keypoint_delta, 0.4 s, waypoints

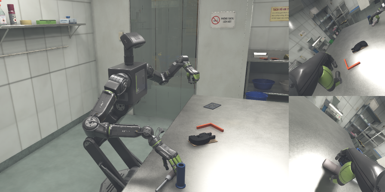R 128 714 1051, 17 98 -13, 80 -21 -56, 54, tips 15 12 124, 21 81 125, 4 81 125, -13 82 122, -27 84 109. L 355 464 1759, 10 98 -18, -48 21 85, 4, tips 18 -33 107, 18 -61 108, 6 -43 74, -10 -40 66, -21 -39 60. Base. Camera 749, -1 30 95, 100 2 0

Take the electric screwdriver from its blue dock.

R503515499496502503503500498t500500500i500500500m500500500r500500500l500501500 L500500500502499497497501504t500500500i500501499m500500499r500500500l500500500 B500500500
